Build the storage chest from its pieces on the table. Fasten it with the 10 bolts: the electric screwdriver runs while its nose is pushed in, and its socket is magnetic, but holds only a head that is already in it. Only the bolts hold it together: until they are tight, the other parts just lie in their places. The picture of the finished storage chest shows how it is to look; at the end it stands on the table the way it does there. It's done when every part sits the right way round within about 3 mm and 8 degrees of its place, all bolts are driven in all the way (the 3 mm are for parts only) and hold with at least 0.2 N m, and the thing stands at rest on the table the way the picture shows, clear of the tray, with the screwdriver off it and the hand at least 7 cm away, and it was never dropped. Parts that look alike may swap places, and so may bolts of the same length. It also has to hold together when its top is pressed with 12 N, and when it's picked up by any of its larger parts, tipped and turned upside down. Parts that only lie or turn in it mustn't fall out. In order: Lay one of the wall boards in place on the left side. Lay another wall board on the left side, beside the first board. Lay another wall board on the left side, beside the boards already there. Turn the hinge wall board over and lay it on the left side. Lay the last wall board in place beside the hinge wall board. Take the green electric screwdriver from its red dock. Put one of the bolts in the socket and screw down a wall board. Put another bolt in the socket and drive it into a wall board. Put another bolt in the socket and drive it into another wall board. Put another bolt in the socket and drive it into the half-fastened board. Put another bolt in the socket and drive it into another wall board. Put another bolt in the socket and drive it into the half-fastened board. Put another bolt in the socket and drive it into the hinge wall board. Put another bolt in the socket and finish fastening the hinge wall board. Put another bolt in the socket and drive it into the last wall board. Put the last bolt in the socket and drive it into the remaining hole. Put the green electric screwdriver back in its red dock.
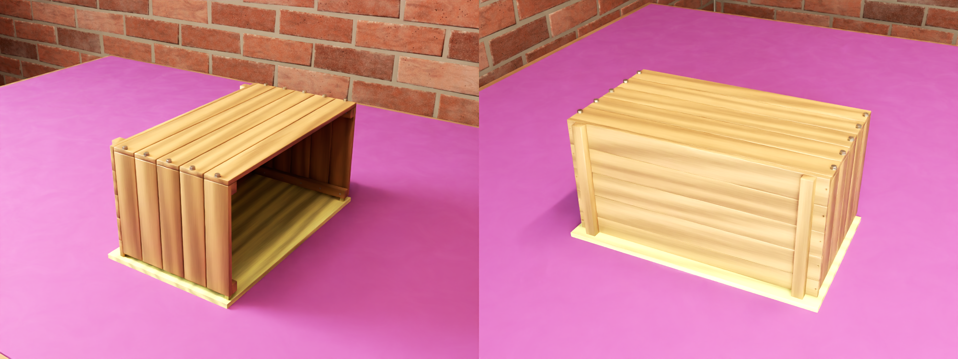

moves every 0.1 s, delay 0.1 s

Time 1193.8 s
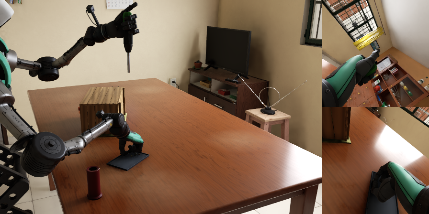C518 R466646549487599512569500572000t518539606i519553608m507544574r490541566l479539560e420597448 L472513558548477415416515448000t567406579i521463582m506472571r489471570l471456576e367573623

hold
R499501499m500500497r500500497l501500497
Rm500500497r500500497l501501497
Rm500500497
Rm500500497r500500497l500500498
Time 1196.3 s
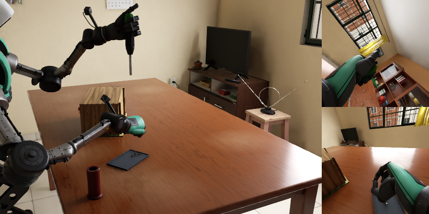C518 R469621553479568570588482544000t518539606i520552608m507545563r490543556l478542551e412599438 L477515554562476425426515434000t567406579i521463582m506472571r489471570l471456576e373582612

R502486503517507506500 L502499495501495500500e505502492
R501486504517507506500 L503500494500496501500
R501485504517508506500 L503500495500496501500
R501485504517508507500 L503500496500496501500
R500485503517508506500 L503499496501496500500
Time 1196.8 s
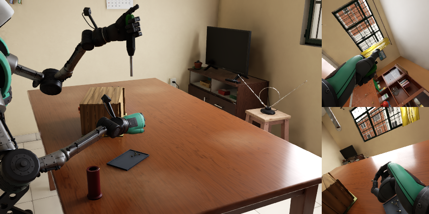C518 R470613556483542589595483526000t518539606i520552608m507545563r490543556l478542551e405604438 L478515552568477431432515428000t567406579i521463582m505472571r489471570l471456576e376584607

R500484503517508506500 L503500495501496500500
R500484503517508506500 L503500495501496500500
R500484504517508507500 L502500496500496501500
R500484505517508507500i500496497 L502499497500496501500
R501484505517508506500 L502499497500497500500
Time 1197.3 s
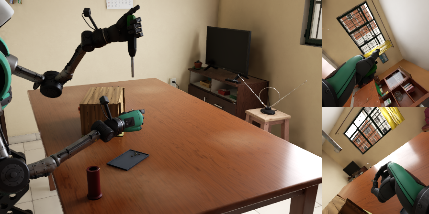C518 R471603558494512599599490508000t518539606i520552608m507545563r490543556l478542551e395613445 L480516551573477435437515424000t567406579i521463582m505472571r489471570l471456576e378586601

R501485505517508506500 L501499498501498500500
R500486505516507506500 L501499498
R499488504514506505500 L501499498501498500500
R499491503509504503500t500504499
R499495501 L500499499500499501500
